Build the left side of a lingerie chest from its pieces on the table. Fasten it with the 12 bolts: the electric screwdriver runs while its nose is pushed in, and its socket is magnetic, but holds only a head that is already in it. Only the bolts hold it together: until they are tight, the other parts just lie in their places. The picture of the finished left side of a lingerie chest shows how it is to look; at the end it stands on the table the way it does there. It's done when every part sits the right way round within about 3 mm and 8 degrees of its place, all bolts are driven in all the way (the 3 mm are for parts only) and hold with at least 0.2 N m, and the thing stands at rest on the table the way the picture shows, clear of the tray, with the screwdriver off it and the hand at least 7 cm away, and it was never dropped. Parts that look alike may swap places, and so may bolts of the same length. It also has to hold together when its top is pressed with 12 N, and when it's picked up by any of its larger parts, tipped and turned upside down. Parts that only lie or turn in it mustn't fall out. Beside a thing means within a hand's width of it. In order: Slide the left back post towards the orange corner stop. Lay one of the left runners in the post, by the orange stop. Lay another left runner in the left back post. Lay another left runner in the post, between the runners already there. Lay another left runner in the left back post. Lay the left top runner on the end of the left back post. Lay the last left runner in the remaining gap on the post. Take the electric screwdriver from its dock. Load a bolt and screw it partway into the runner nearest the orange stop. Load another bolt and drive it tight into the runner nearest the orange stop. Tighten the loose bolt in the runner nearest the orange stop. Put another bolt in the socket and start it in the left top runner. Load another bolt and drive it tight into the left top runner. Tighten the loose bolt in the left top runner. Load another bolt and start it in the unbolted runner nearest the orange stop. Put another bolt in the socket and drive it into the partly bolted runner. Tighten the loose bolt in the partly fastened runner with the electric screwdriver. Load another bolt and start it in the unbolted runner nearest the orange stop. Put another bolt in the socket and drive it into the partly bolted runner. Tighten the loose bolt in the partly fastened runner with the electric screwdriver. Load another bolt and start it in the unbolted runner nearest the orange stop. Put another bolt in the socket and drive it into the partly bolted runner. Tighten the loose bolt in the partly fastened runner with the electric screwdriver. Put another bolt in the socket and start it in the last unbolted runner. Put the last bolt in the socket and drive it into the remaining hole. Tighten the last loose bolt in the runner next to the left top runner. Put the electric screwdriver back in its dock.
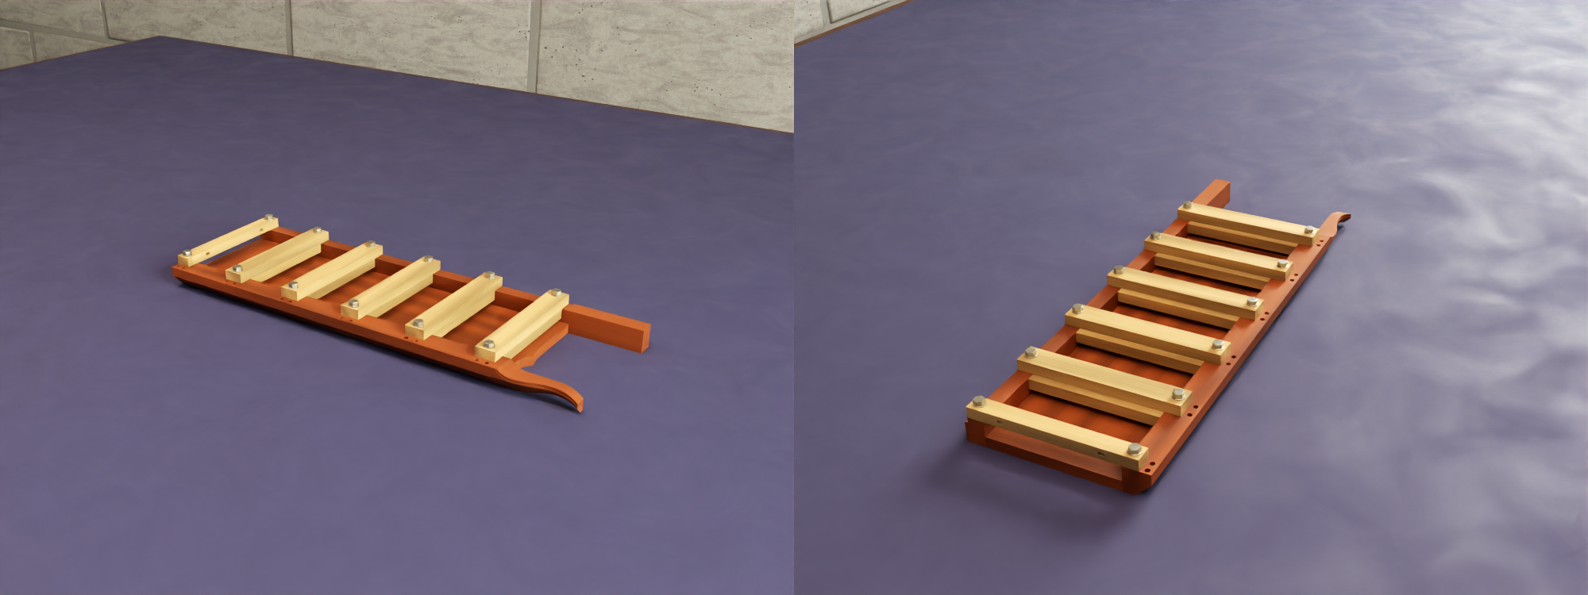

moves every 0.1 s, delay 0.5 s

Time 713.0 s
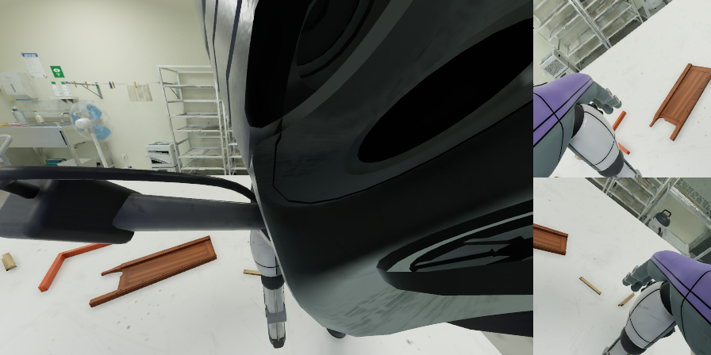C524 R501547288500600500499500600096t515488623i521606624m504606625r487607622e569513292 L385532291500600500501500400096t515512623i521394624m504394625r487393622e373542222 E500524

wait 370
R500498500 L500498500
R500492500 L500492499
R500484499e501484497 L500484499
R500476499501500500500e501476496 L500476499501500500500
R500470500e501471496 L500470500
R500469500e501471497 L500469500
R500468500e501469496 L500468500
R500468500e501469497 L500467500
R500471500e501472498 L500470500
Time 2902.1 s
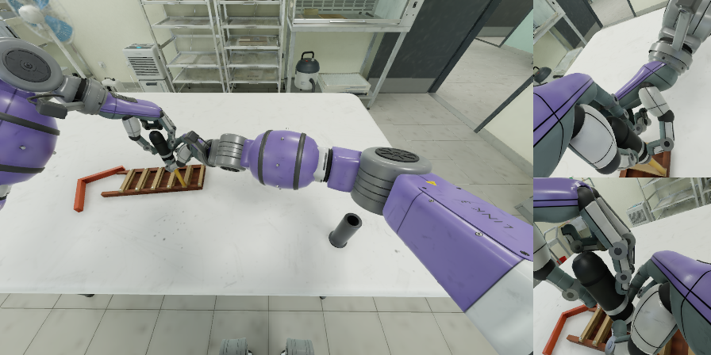C551 R432588337415548479476500597014t517527606i518567608m507545563r490543556e550560297 L435575338505600498424503435022t519476625i524437625m506440625r490457556e393564264 E500550

hold
hold
hold
hold
hold
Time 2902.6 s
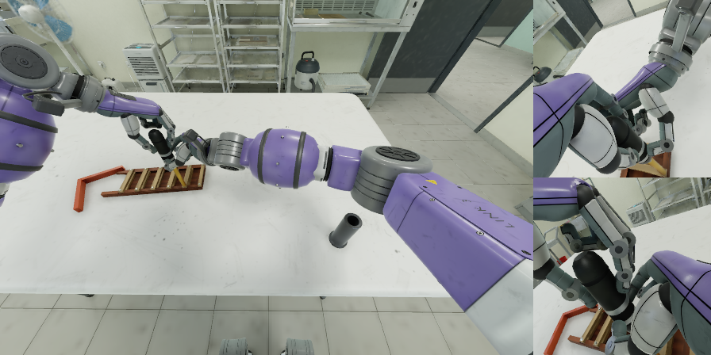C551 R432587337415548480477500597014t518526607i517566607m507545563r490543556e550559297 L435574337506600497424502435022t516475624i523437625m506439626r490457556e393563264 E500550

hold
hold
hold
Rt500519491
hold
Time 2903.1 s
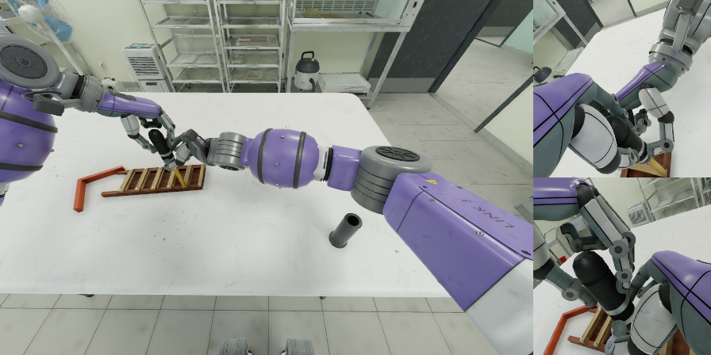C551 R432587337414548480477500597014t518526607i517566607m507545563r490543556e550559297 L435574337506600497424503435022t516475624i524437625m506439626r490457556e393563264 E500550

hold
hold
hold
Lt499478493
hold
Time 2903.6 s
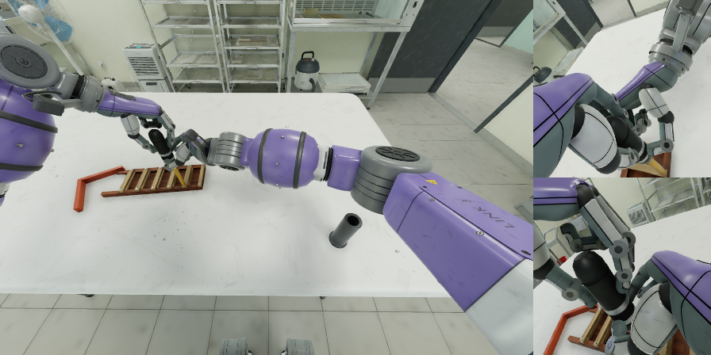C551 R432587337414548480477500597014t518526607i517566607m507545563r490543556e550559297 L435574337506600497424503435022t516475624i524437625m506439626r490457556e393563264 E500550

hold
hold
hold
hold
hold
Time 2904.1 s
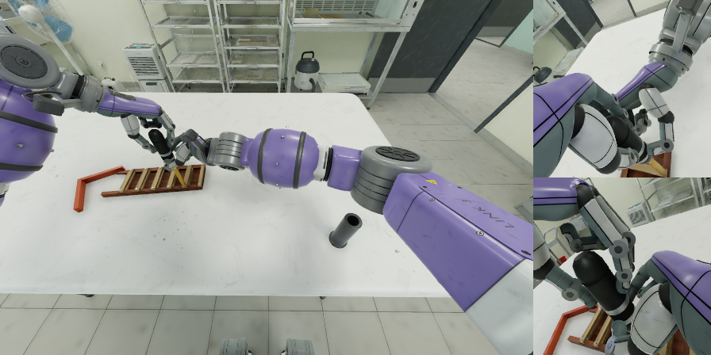C551 R432587337414548480477500597014t518526607i517566607m507545563r490543556e550559297 L435574337506600497424503435022t516475624i524437625m506439626r490457556e393563264 E500550

hold
Lt498477493
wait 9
R500503498t499519491
R500501498
R499500498 L500499500t499485496i499506498m500507497
R499499498 Lt500497499i500501499m500502499
Lt500501500i500499500m500499500
R500500499 Lt500501500i500498500m500498500
Lt499501500i500498500m500497500
L500500500t499501500i500497500m500497500
Lt499504499i500493500m500491500r500501502
Lt499505500i500492501m500490500r500502506
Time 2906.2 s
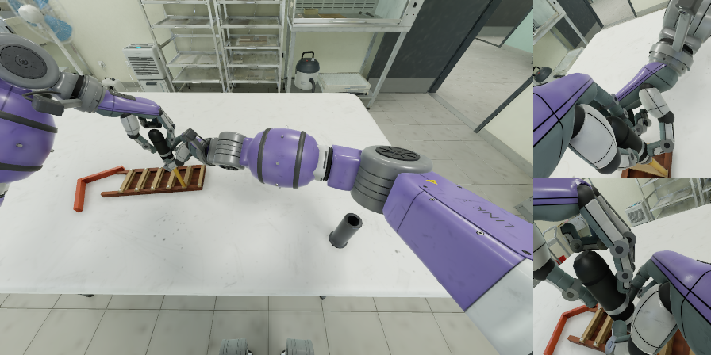C551 R432587337415548480477501597014t517526607i517566608m507545563r490543556e550559297 L435574337506600498424503435024t516477625i524437625m506439626r490457556e393563264 E500550

Lt499503500r500503507
Lt500499500i500497500m501497500r500502506
Lt500497500r500501505
hold
hold
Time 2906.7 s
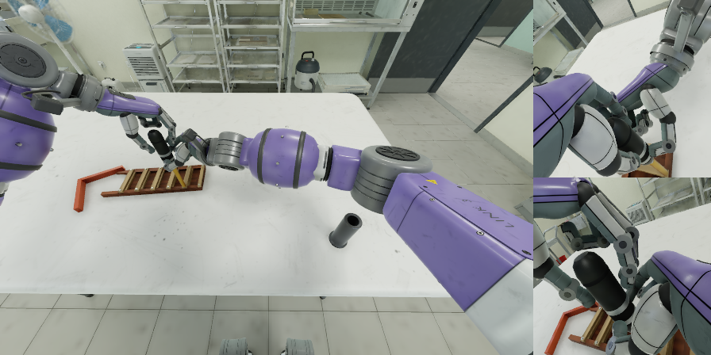C551 R432587337415548479477501597014t517526607i517566608m507545563r490543556e550559297 L435574338506600498424503435034t516481624i524431625m506432626r490458557e393563264 E500550

hold
hold
hold
hold
hold
hold
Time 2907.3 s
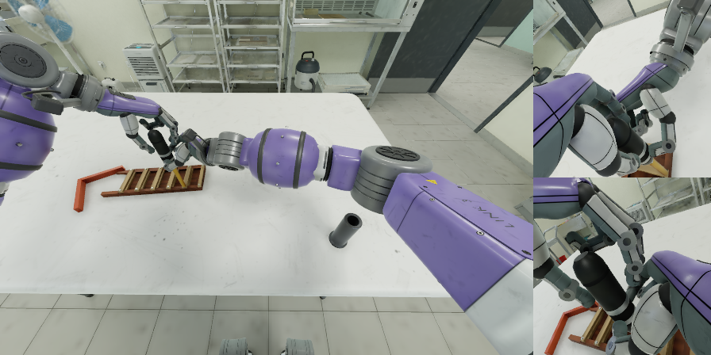C551 R432587337415548479477501597014t517526607i517566608m507545563r490543556e550559297 L435574338506600497424503435038t515480625i524427625m507427626r490460566e393563264 E500550

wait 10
L500502500501500502500
L500504499501500503500
L500506498502500504500
L500507498502500504500
L500505498502500504500
hold
Ri504479487
Lt500499500m500501500
Rt499519491 L500500500t500494500i500504500m500506500
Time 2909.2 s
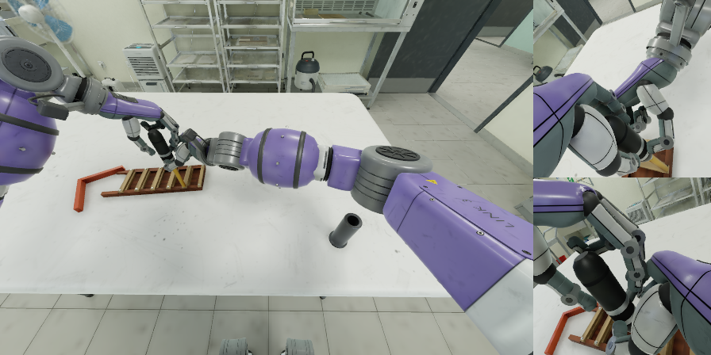C551 R432587337415548479477501597014t517526607i517566608m507545563r490543556e550559297 L434576337500600500424500435038t515480625i524427625m507427626r490460566e393564263 E500550

hold
Ri502480487 Lt500495500i500504500m500506500
Lt499500500i500504501m500506500
Lt500501500i500504501m500506500
Rt500519491 Li500505500m500506500
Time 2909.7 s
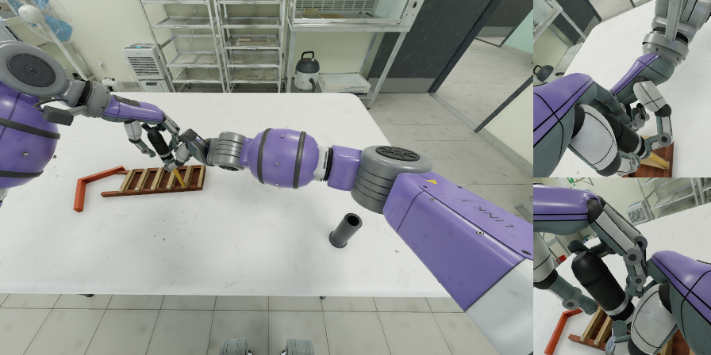C551 R432587336415548479477501597014t518526607i520566608m507545563r490543556e550559297 L434577337498600501424499435036t515479625i524428625m507428626r490460566e392564263 E500550

Li500507499m500500499
Li500507499
Lt500497500i500502500m500502499
Lt500489498i499504499m499507499r500500499
Lt501481495i498507497m499511497r500500497
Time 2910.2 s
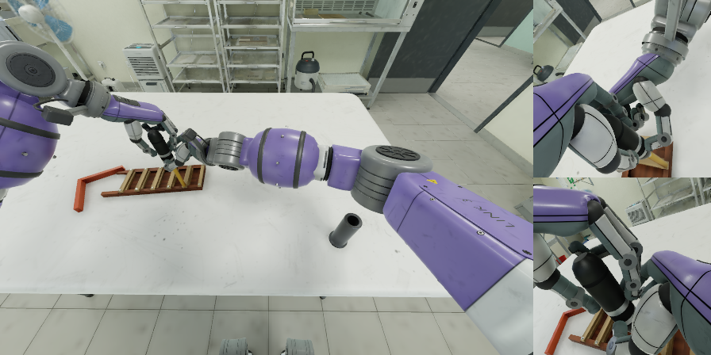C551 R432587336415548479477501597014t517526607i518566608m507545563r490543556e550559297 L434577337499600501424499435027t515477625i524434626m507436626r490460566e392564263 E500550

Lt502476493i498511496m499512495
Lr500500497
Li498512496m500512495r500500497
hold
Lr500500497
Lr500499497
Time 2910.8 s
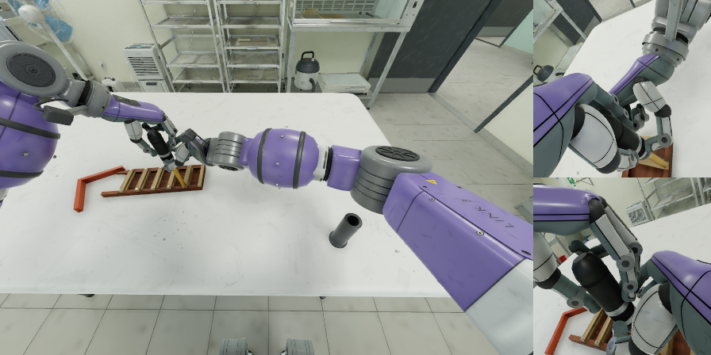C551 R432587337415548479477501597014t517526607i518566608m507545563r490543556e550559297 L434577337499600501424499435022t515475624i524437625m506438626r490460563e393564263 E500550

hold
Lr500499498
Lr500499498
hold
Lr500499499
Lr499498499
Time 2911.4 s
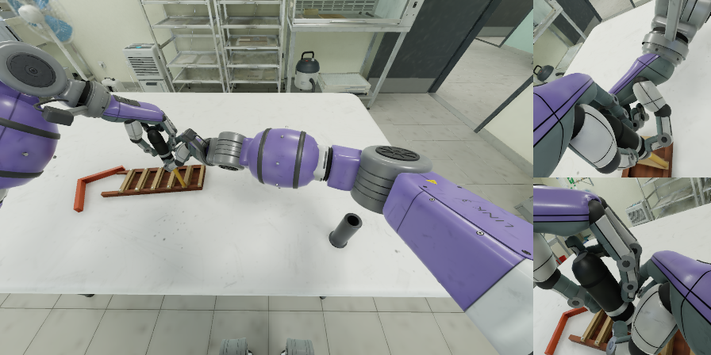C551 R432587337415548479477501597014t517526607i518566608m507545563r490543556e550559297 L434577337499600501424499435022t515475624i524437625m506438626r490460559e392564263 E500550

Lm499513495
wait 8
Lt501478493
Lm500513494
hold
hold
hold
hold
hold
hold
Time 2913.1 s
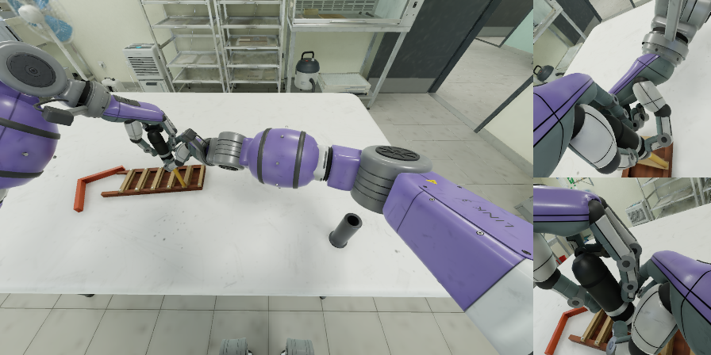C551 R432587337415548479477501597014t517526607i518566608m507545563r490543556e550559297 L434577337499600501424499435022t515475624i524437625m507438626r489456555e392564263 E500550

hold
hold
hold
hold
hold
Rt501519491 Lt501478494
hold
Li498511497
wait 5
